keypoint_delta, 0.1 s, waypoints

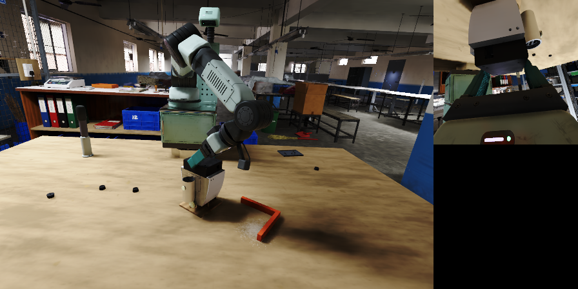R -32 255 613, -56 71 43, -61 0 -79, 75. Camera 413, 1 32 95, 100 -4 0

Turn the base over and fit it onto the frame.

R501502501506501510490500486
